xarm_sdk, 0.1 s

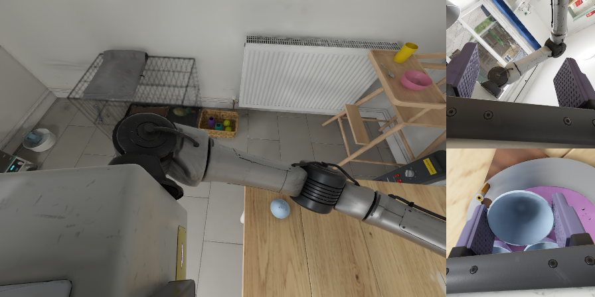R 327 -565 63, -12 12 -99, 66 75 1, 66. L 542 -156 261, -58 -77 -28, 32 -53 79, 88. Base. Camera 165 66 628, 4 49 -87, 100 -8 0
right.set_servo_cartesian([326.8, -564.6, 63.0, 179.2, -9.8, 138.9])
right.set_gripper_position(599)
left.set_servo_cartesian([541.7, -155.7, 260.6, 109.4, 33.3, -26.3])
left.set_gripper_position(798)
base.move(0.0, 0.0, 0.0)

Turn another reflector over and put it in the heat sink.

right.set_servo_cartesian([327.7, -565.1, 63.1, 179.5, -10.3, 138.8])
right.set_gripper_position(500)
base.move(0.0, -0.1, 0.0)
